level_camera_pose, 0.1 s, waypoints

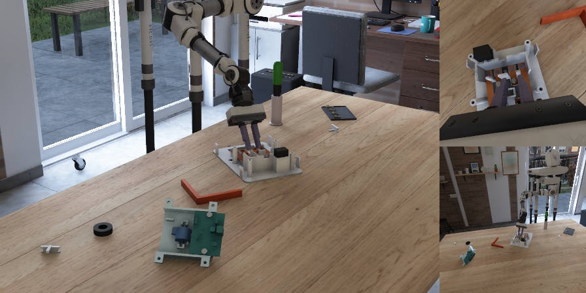R 101 713 1781, 22 79 -57, -93 -2 -38, 21. Base. Camera 779, 0 37 93, 100 0 0
R525678695522579443407498462021 B500500500

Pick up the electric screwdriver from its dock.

R525667696522579443407498462021
